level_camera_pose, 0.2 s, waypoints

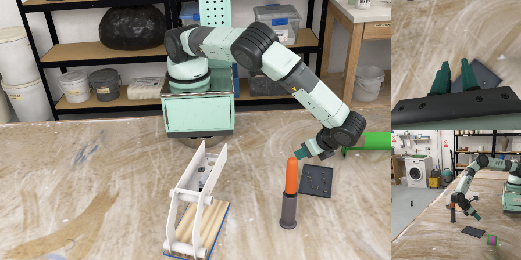R 285 722 959, -33 75 57, 86 0 51, 23. Camera 1579, -4 54 84, 100 8 0
R571681490467575557586500551023

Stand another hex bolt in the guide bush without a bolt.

R577689492469567567590500543023
